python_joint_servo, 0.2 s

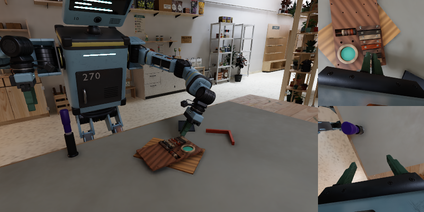R joints 118 77 -87 134 -82 96 -29, 338 -331 282, 0 0 -100, 100 -7 0, 85. L joints 91 38 -89 62 113 -75 -97, 544 239 72, -21 -47 -86, -92 40 0, 6. Torso joints 459. Base. Camera 1142 -281 472, -80 51 -31, 55 83 -3
right.servo_j([2.054, 1.347, -1.522, 2.334, -1.423, 1.680, -0.502])
right.gripper.move(0.085)
left.servo_j([1.582, 0.667, -1.557, 1.089, 1.978, -1.303, -1.696])
left.gripper.move(0.006)
torso.move(0.459)
base.move(0.000, 0.000, 0.000)

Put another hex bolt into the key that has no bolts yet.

left.servo_j([1.539, 0.611, -1.516, 0.956, 2.043, -1.329, -1.772])
left.gripper.move(0.000)
